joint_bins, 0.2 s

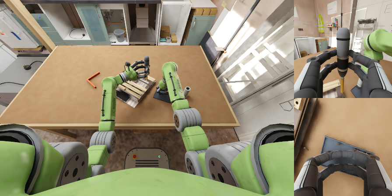R joints -8 2 70 27 43 -121 139, 570 -129 784, 3 2 -100, 0 -100 -2, 0, tips 18 -6 129, 18 5 129, -18 7 130, -18 -7 130. L joints 2 -14 55 67 97 -69 40, 624 5 1000, 57 -82 0, -82 -57 0, 23, tips 19 19 146, 18 -20 146, -18 -20 146, -18 19 145. Torso joints 620. Base. Head 0 58. Camera 103 0 1452, 53 0 -85, 0 -100 0

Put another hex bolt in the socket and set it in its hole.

133 124 128 137 147 128 75 0 128 128 128 128 128 128 128 128 128 128 128 128 128 128 128 128 128 128 128 17 128 128 128 128 128 128 128 128 128 128 128 128 128 128 128 128 128 128
